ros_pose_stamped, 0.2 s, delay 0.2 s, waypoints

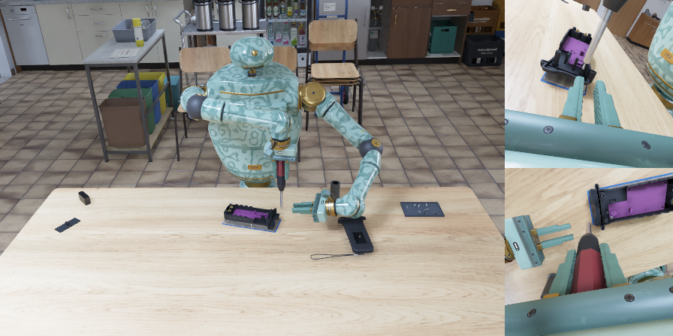R 433 114 214, -3 1 -100, -20 -98 0, 30. L 435 169 72, -25 -95 -21, -96 22 16, 15. Base. Camera 1936 128 1078, -87 -7 -48, -6 100 -4
right_pose: {position: {x: 0.4331, y: 0.1143, z: 0.2144}, orientation: {x: -0.995, y: 0.103, z: 0.013, w: 0.002}}
right_gripper: {position: 0.0296}
left_pose: {position: {x: 0.4349, y: 0.1685, z: 0.0719}, orientation: {x: 0.521, y: -0.576, z: 0.342, w: 0.529}}
left_gripper: {position: 0.0147}
base: {forward: 0.0000, left: 0.0000, turn_left: 0.000}

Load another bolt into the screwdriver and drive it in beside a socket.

right_pose: {position: {x: 0.4324, y: 0.0343, z: 0.2267}, orientation: {x: -0.995, y: 0.102, z: 0.014, w: 0.001}}
right_gripper: {position: 0.0000}
left_pose: {position: {x: 0.4225, y: 0.2255, z: 0.0802}, orientation: {x: 0.717, y: -0.411, z: 0.143, w: 0.544}}
base: {forward: 0.0002, left: -0.0002, turn_left: -0.001}
